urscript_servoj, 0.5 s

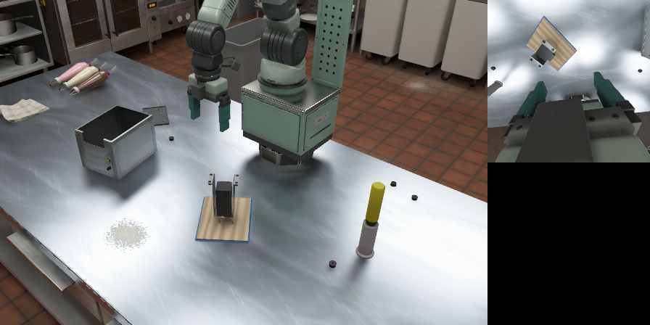R joints -5 15 1 122 0 43 5, 379 13 288, 0 0 -100, 3 -100 0, 94. Camera 1136 790 892, -62 -54 -57, -66 75 0
servoj([-0.0938, 0.2684, 0.0203, 2.1221, -0.0078, 0.7521, 0.0914])
rq_move(0)

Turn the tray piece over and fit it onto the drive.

servoj([-0.1759, 0.5460, 0.0584, 1.9290, -0.0501, 0.6747, 0.0970])
